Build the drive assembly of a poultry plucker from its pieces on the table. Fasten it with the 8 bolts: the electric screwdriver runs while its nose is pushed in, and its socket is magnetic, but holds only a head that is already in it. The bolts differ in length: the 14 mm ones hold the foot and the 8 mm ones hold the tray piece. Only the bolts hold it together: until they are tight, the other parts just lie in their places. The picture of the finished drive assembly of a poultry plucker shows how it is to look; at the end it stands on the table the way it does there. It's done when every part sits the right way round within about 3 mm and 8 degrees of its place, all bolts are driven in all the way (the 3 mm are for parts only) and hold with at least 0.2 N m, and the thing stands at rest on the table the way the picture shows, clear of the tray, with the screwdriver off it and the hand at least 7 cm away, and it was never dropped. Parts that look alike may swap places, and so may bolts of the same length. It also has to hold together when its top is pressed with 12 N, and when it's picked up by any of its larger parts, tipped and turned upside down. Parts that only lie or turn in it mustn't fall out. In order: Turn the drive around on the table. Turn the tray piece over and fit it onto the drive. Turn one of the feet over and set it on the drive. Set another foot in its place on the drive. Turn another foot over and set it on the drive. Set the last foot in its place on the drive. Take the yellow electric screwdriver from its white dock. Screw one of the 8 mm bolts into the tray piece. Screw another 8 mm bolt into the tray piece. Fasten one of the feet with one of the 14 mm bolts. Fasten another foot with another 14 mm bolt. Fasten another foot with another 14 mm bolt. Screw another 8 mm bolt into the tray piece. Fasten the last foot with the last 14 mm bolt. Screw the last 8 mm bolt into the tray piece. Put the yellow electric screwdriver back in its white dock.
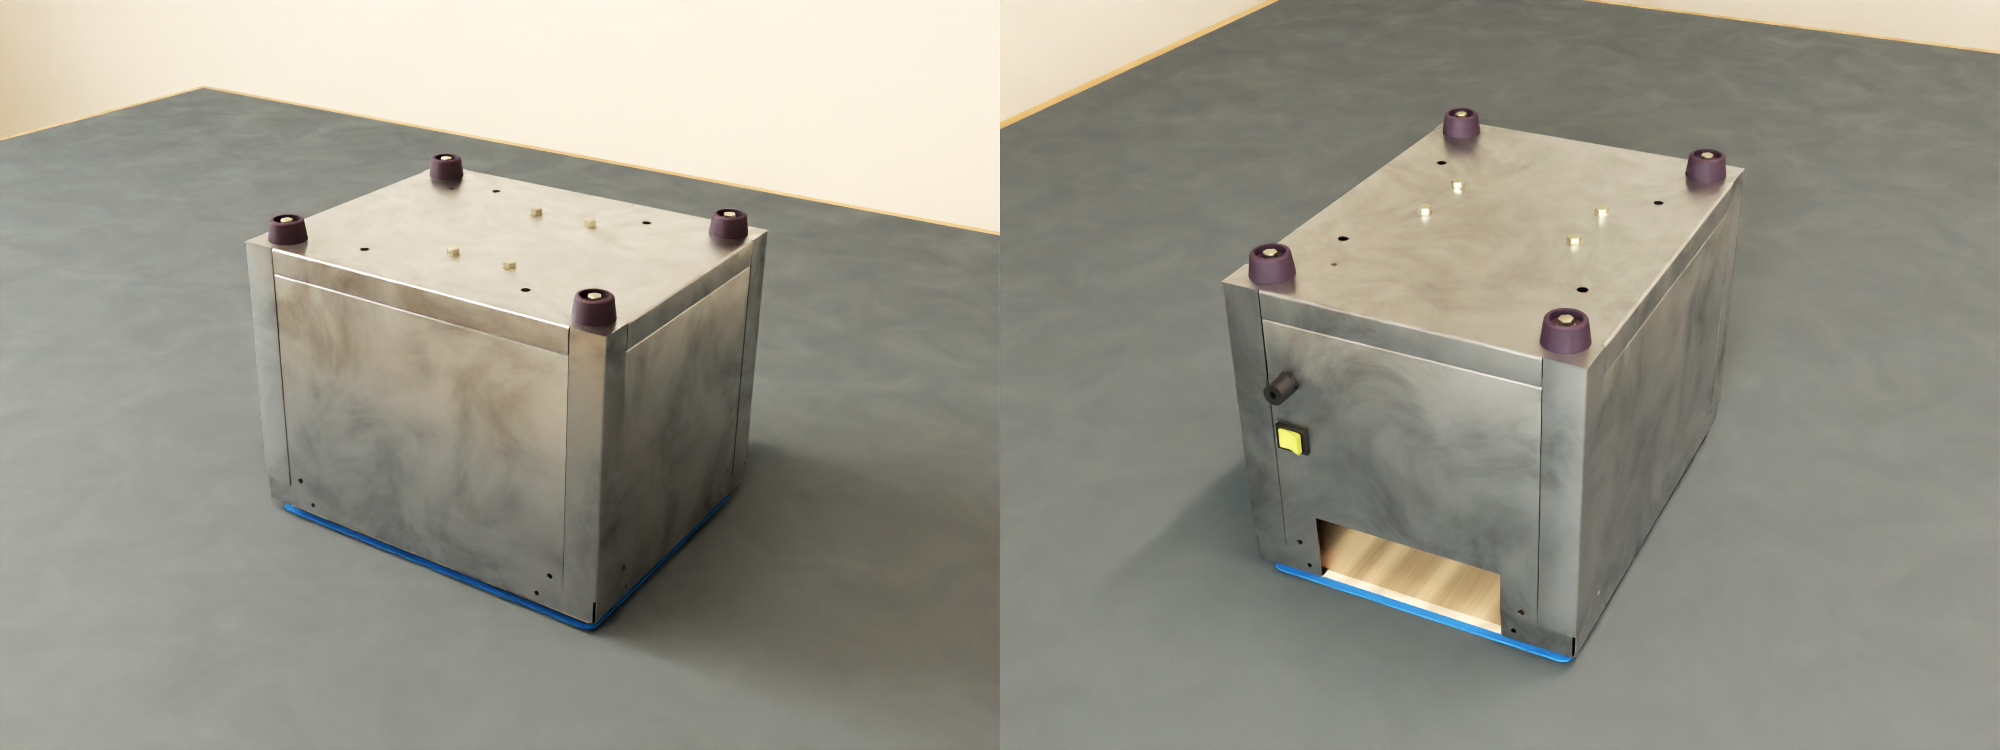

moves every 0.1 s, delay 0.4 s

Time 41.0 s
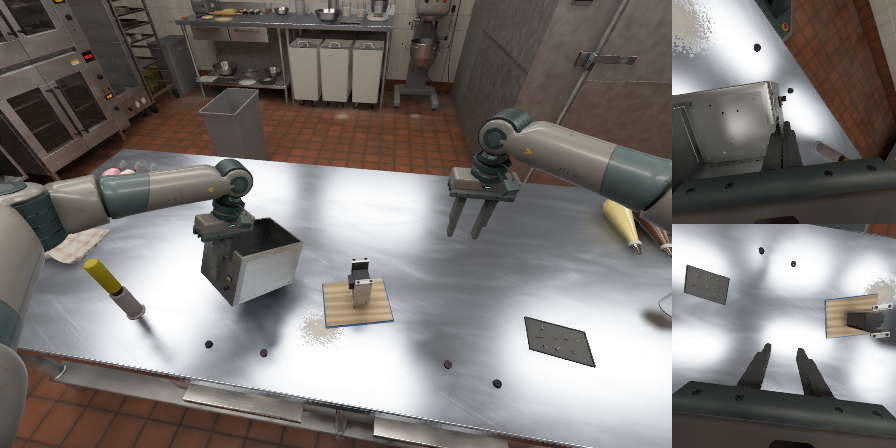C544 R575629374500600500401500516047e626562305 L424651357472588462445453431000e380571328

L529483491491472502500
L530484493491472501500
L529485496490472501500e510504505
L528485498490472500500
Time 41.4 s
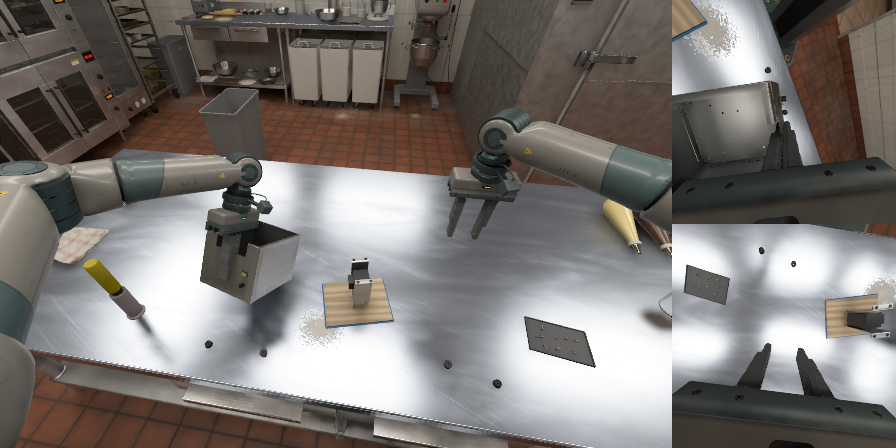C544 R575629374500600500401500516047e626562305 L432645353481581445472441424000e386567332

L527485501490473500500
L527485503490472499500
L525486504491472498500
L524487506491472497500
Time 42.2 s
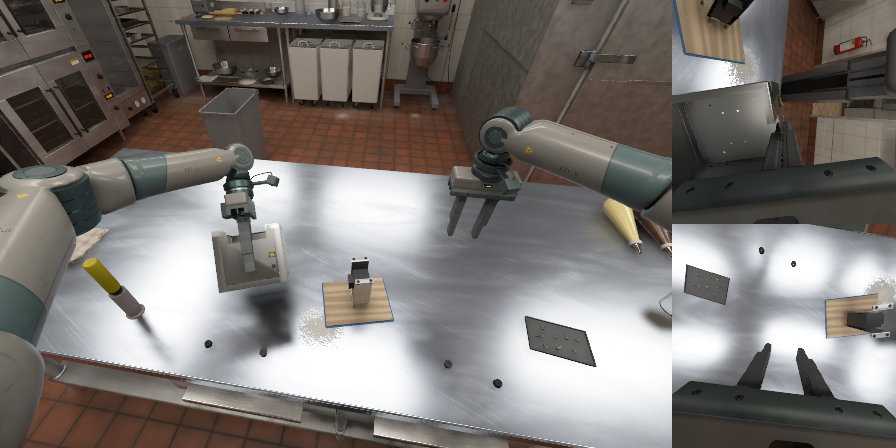C544 R575628374500600500401500516047e626561305 L450637352524563426518423439000e388571333

L515490513492472493500
L512491513493472493500
L511491514493472493500
L509492514493471492500
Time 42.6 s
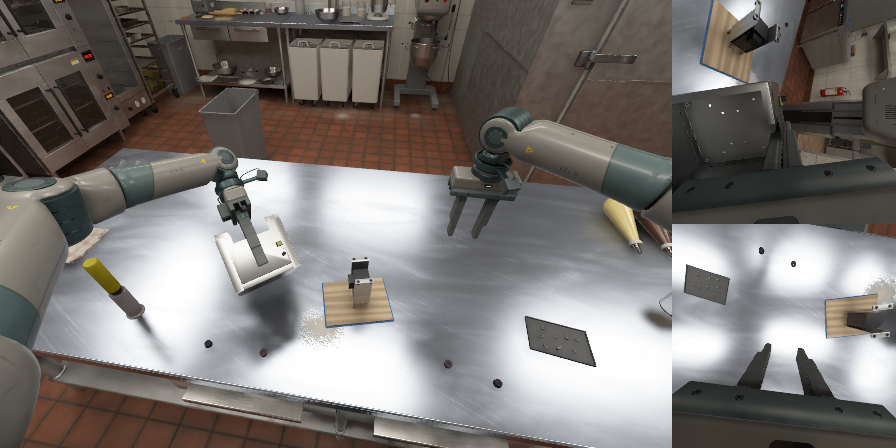C544 R575628374500600500401500516047e626561305 L457634356550552431530415457000e383575329

L508493513494471491500
L506494513495471491500
L503495512496472490500
L501495512497472490500
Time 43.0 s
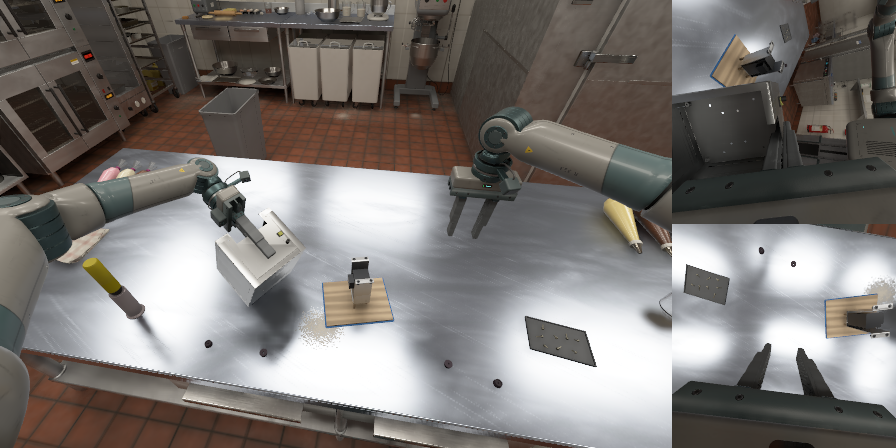C544 R575628374500600500401500516047e626561305 L461632360574541446533409475000e375579322

L499496511497472490500
L498496510498472490500
L497497509498472489500
L496497507500472489500
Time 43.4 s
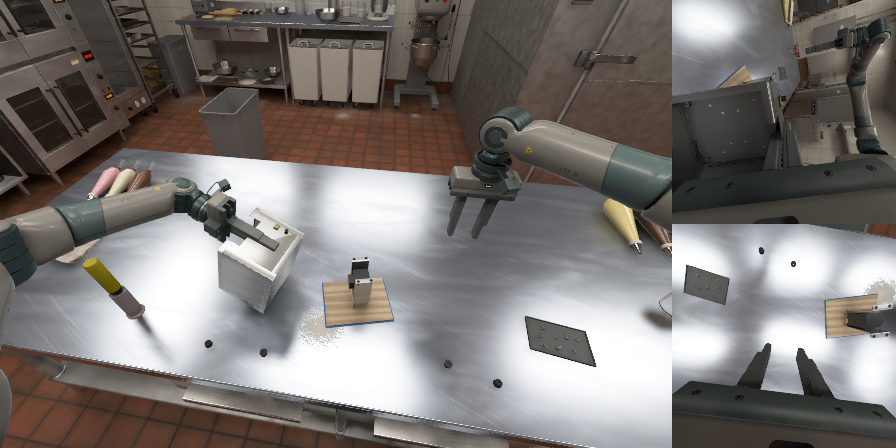C544 R575628374500600500401500516047e626561305 L462630365591528471527404490000e365583311

L494498506500472489500
L493499504501472490500
L493501502501474491500
L494505500501477492500
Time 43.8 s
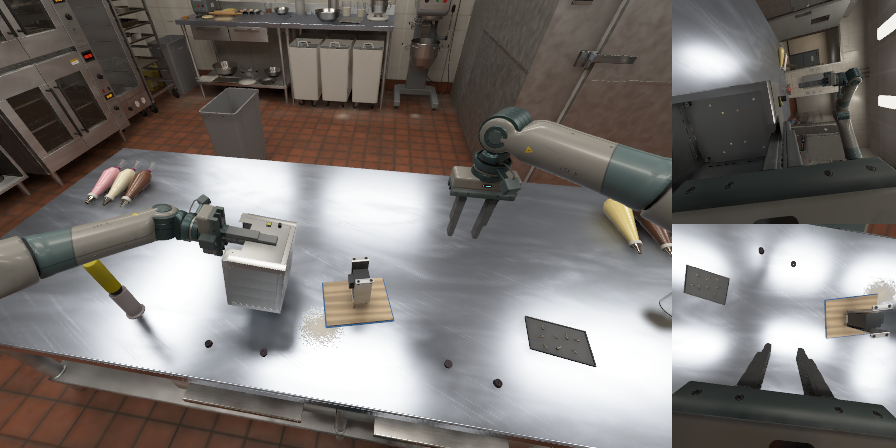C544 R576628374500600500401500516047e626561305 L461630369599515501515401499000e356587299

L494509499501482494500
L496512498501487496500
L498512498500493497500
L500511498
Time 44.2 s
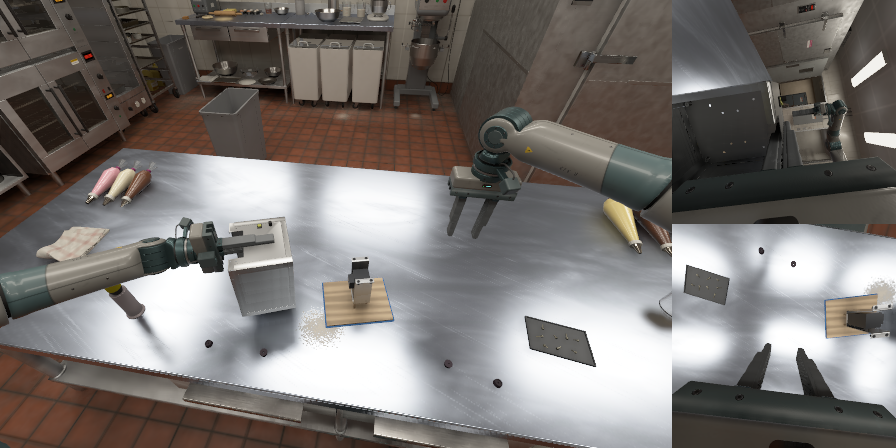C544 R576628374500600500401500516047e626561306 L459631371595503531503400501000e351592286

L501508498
L502505498500500500500
hold
hold
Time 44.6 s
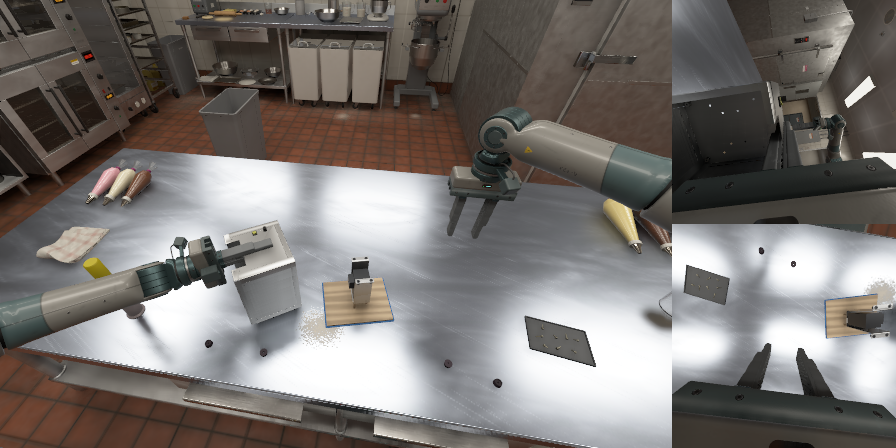C544 R576628374500600500401500516047e626562306 L458635371591499542499400500000e351598280

L501498498
hold
hold
hold
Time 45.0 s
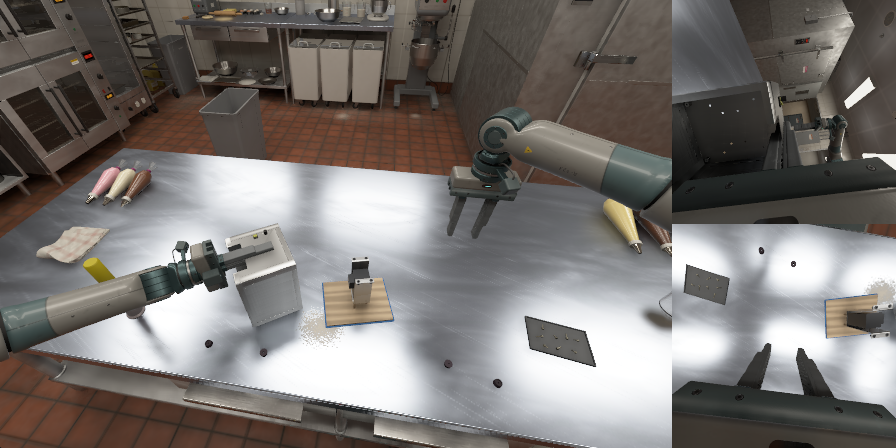C544 R576628374500600500401500516047e626562306 L458637371591500542499400501000e351600280

hold
hold
hold
hold
hold
hold
hold
hold
hold
hold
hold
hold
hold
hold
hold
hold
hold
hold
hold
hold
hold
hold
hold
hold
L501498499
L501499499
L501499499501500500500
hold
hold
L501499499
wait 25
L501500499500500500526
hold
L501500499
hold
hold
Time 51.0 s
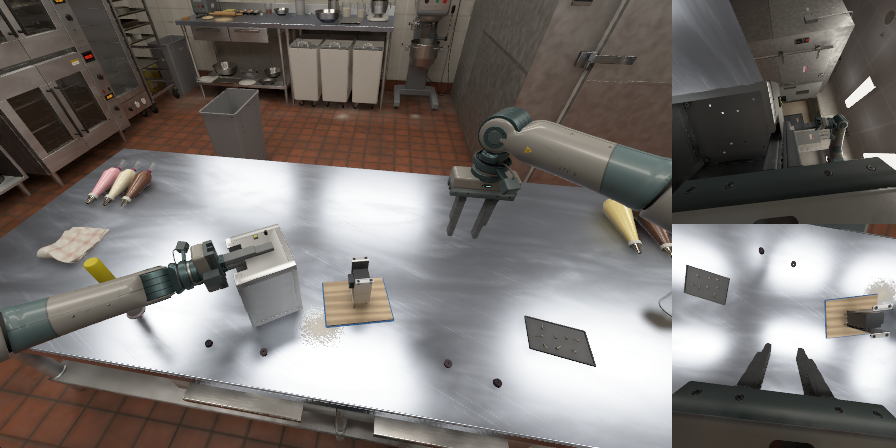C544 R576628374500600500401500516047e626562306 L458637371591500542500400500012e351600281

hold
L500499499
L497499498
L493499496500500500503e498494500
L484498491
L474497487500500500503
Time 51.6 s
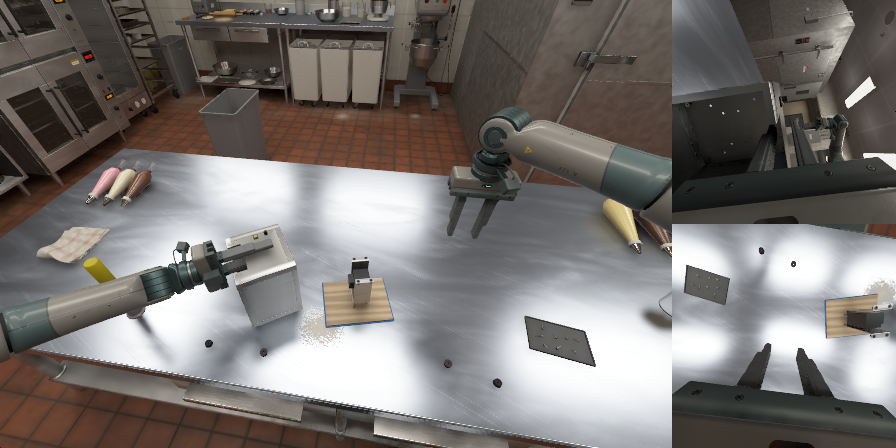C544 R576628374500600500401500516047e626562306 L458637371591500542500400500026e352600281

L466497483500500501500
L461495481499500503503
L465489483496501508500
L472483487492502514517
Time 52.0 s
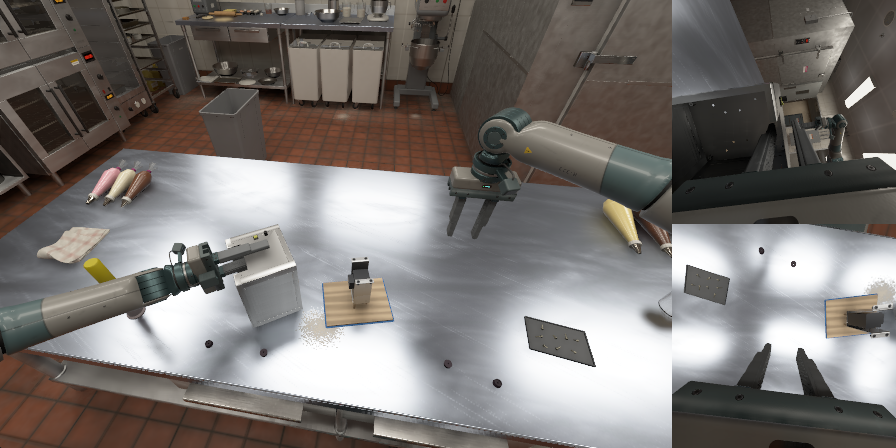C544 R576629374500600500401500516047e626562306 L453638369591500542500400500032e349597279

L484480492490502518500
L494482495489502519500
L501484498490502519500e494467504
L504485500490502518532
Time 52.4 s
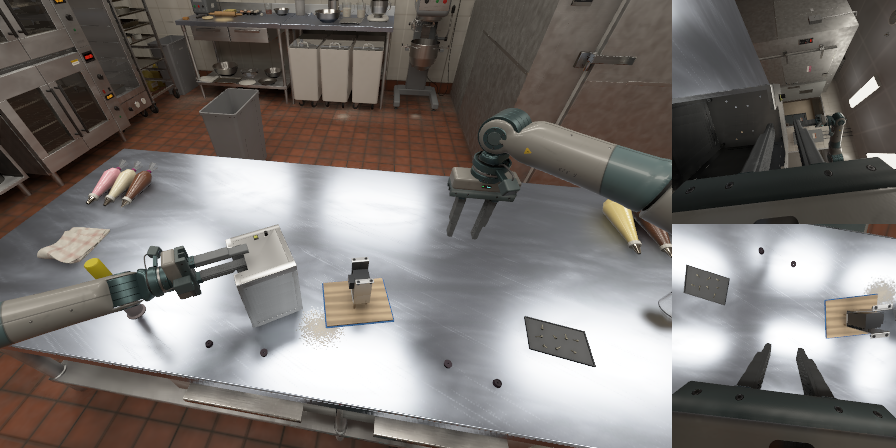C544 R576628374500600500401500516047e626562306 L442635364591508541507400504052e343585274

L505488502490502518500
L507491503490501518500
L508493504490501519500
L509495505489501520525
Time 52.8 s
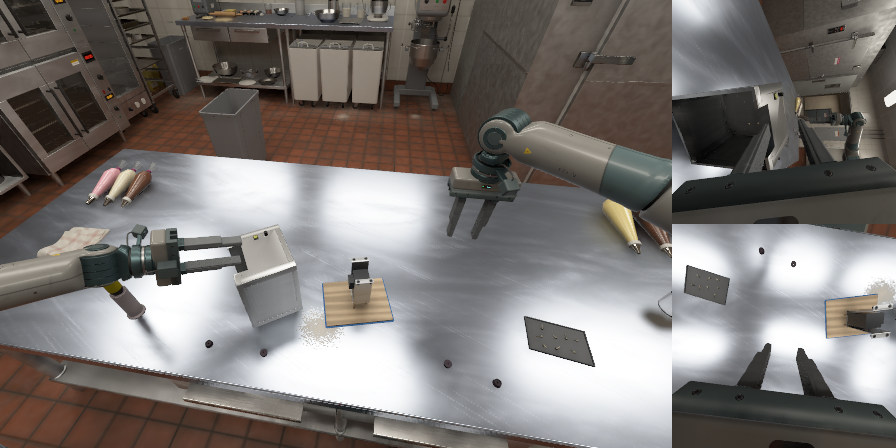C544 R576629374500600500401500516047e626562306 L441630363588532536528405515082e340572274

L511497506487502523500
L512499507485502526512
L514501508483502531500
L515504509482502534504
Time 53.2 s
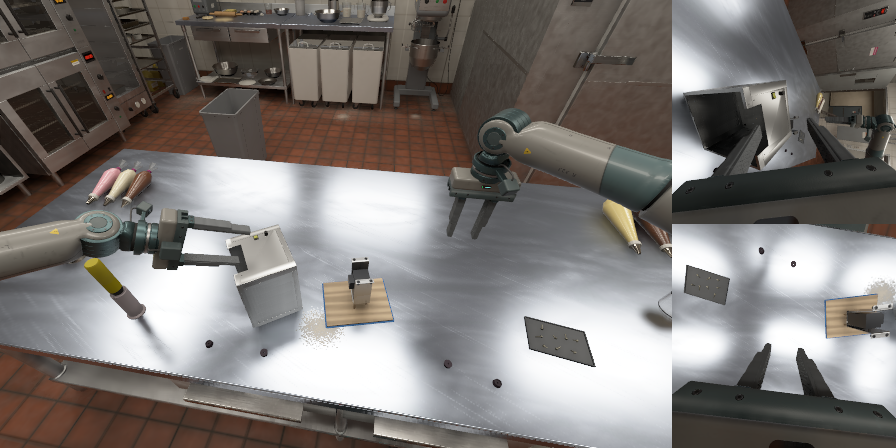C544 R576629374500600500401500516047e626562306 L444628364580552530546415525110e341566280

L515506510481502536500
L514507509481503537500
L512506507481503536500
L510505504483503533500
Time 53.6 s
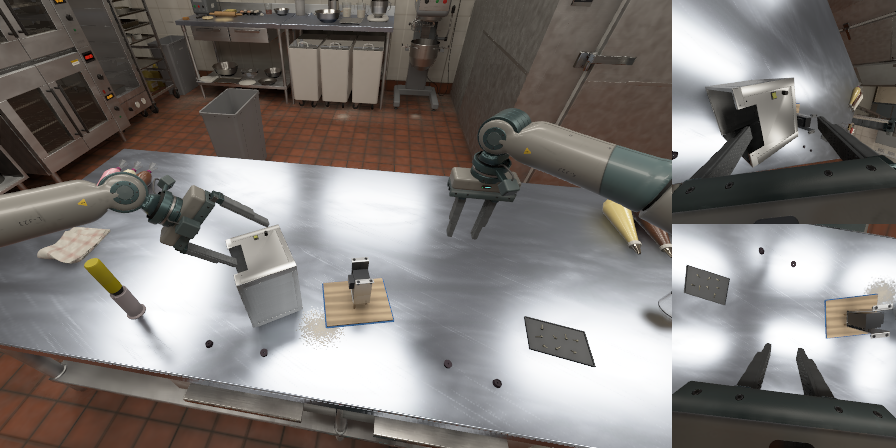C544 R576629374500600500401500516047e626562306 L448628366560578515570439537126e349564296

L508504502486503527500
L505503499490502520500
L503501499493501512500
L501500498
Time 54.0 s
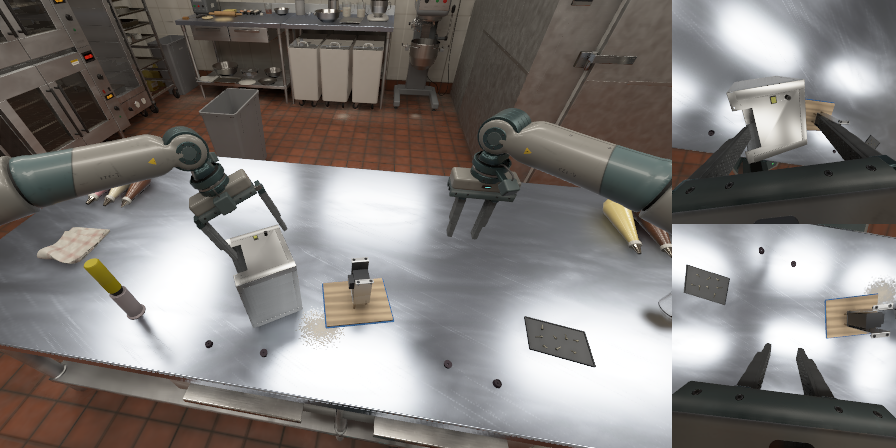C544 R575629374500600500401500516047e626562306 L452631369526596495588479543126e368561320

hold
L500499498500500501500
hold
hold
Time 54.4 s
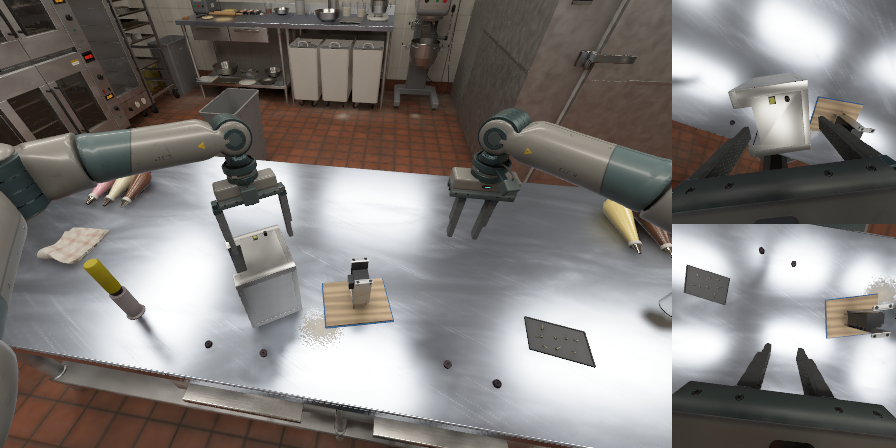C544 R575629374500600500401500516047e626562305 L453632370509598485590499543126e379559329

hold
hold
hold
hold
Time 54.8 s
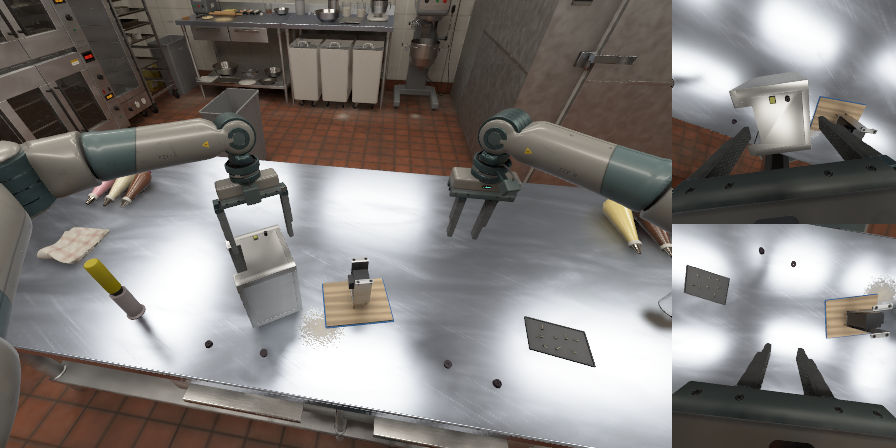C544 R575629374500600500401500516047e626562306 L453632370508599485590499543126e380559329

L500500499
L501502499
L500506498500501500500
L500510498
L499516497
L500521497
L500526495
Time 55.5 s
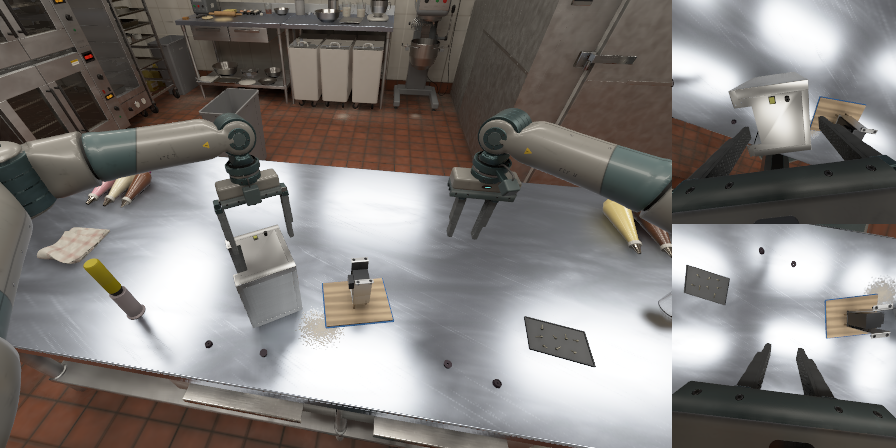C544 R575629374500600500401500516047e626562306 L453632370508599485591499542126e380559329

L501528494500500500496
L502526494
L502523495
L502516496
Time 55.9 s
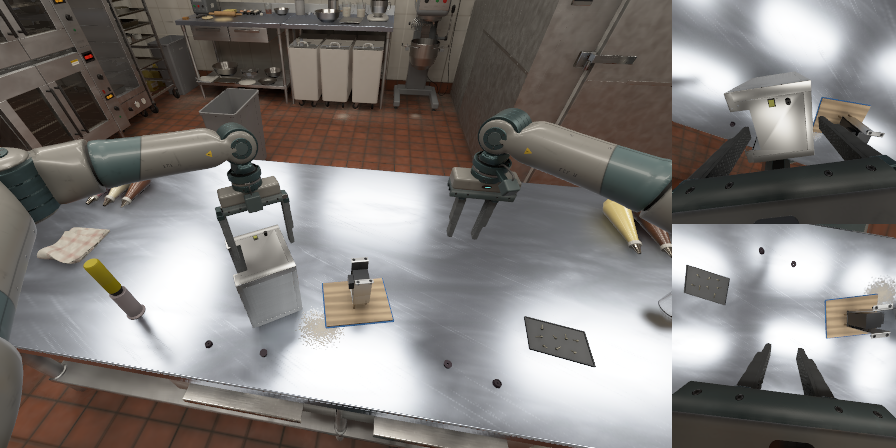C544 R575629374500600500401500516047e626562306 L453639369508598484591500542126e380562329

L501510497
hold
L500501499501500500503
hold
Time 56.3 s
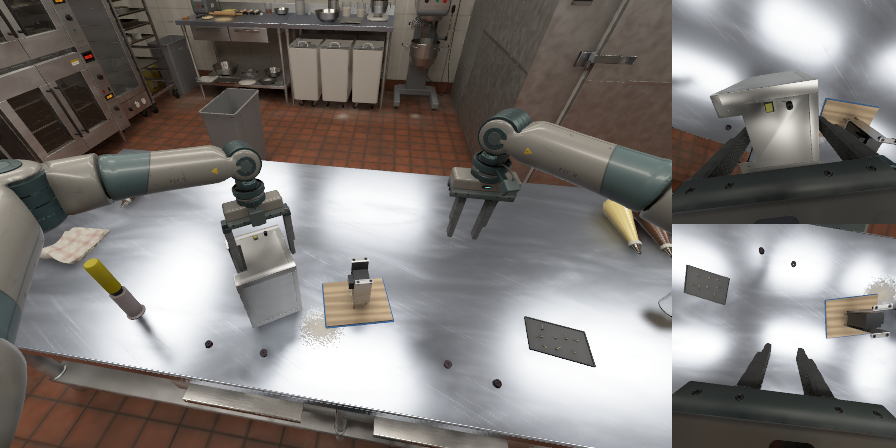C544 R575629374500600500401500516047e626562306 L454647368508598484591500542122e380566329

L500499499500500500495
hold
hold
hold
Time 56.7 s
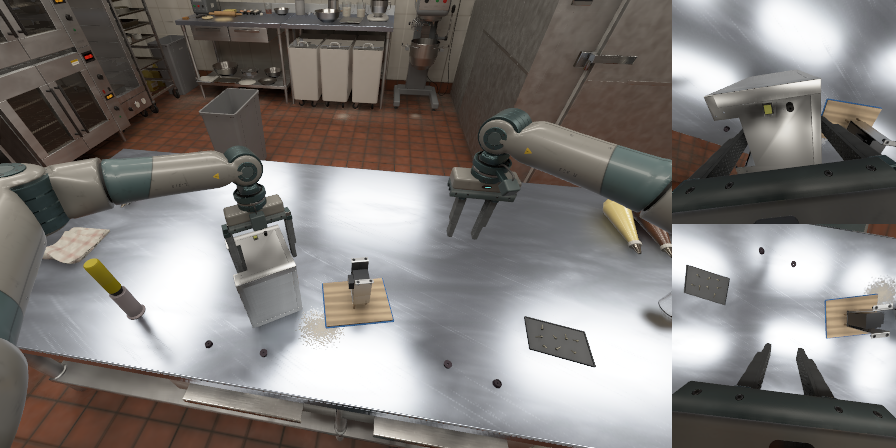C544 R575629374500600500401500516047e626562306 L454648367508599485591499542125e380567329

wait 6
L500499499501500500460
L500499499501500500460
L500499499500500500490
L500499499500500500490
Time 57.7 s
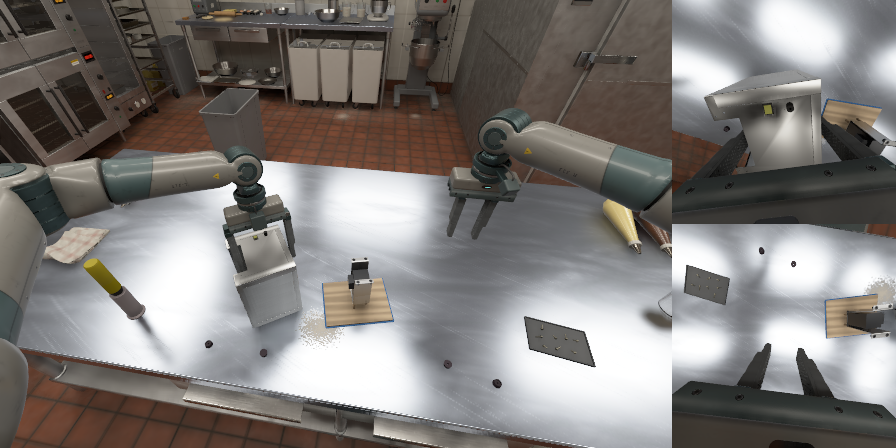C544 R575629374500600500401500516047e626562306 L454648367508598484591500542120e380567329

L500499499500500500490
hold
hold
hold
hold
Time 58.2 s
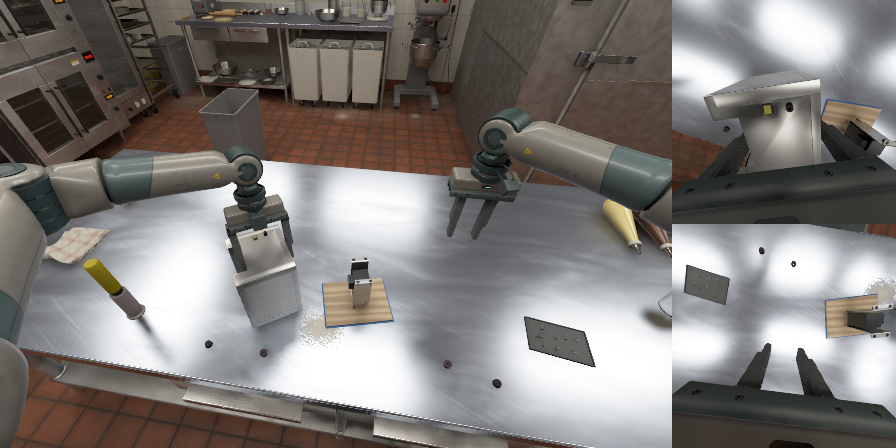C544 R575629374500600500401500516047e626562306 L454648367508598484591500542108e381567329

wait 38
L500498498
L500496498
L500491498501501499500
L499484497502501497500
L498475497504502493500
L495466497506502488500
L492462495507504483500
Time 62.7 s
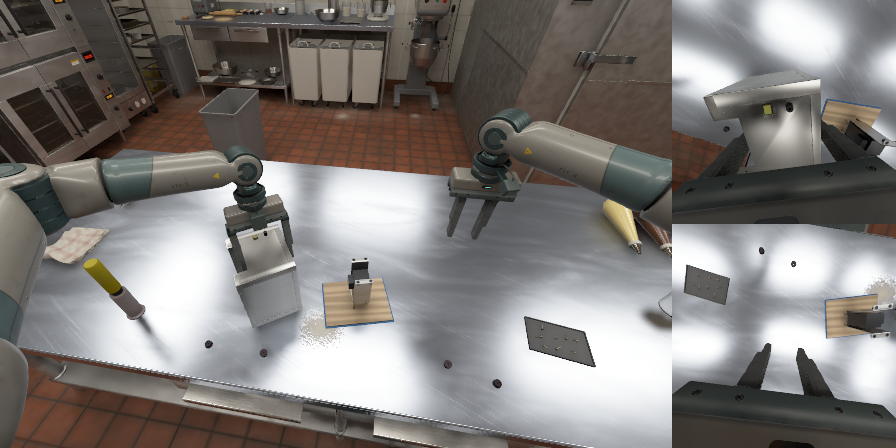C544 R575629374500600500401500516047e626562305 L454648367508599485591499542108e380567329

L490461495508504479500
L490463494509505476500
L490464495510505475500
L491465495510505474500
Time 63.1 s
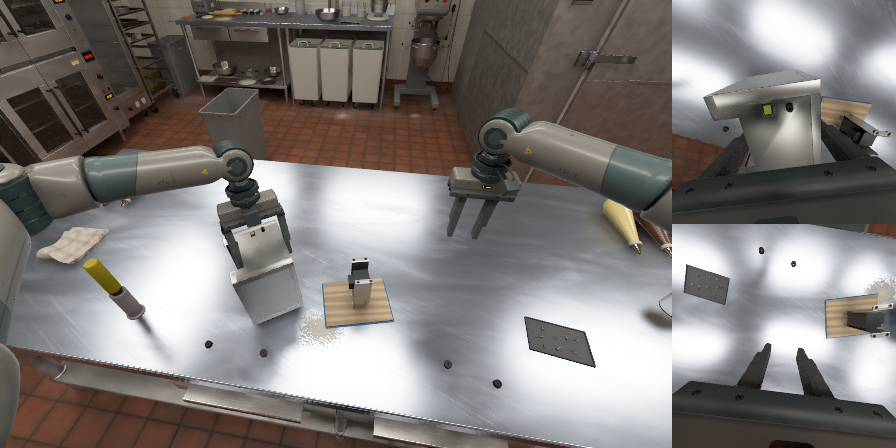C544 R575629374500600500401500516047e626562305 L453641366516598489591489539108e372565323

L493466494509505474500
L496467495509505474500
L500469495509505474500
L504471496508505473500
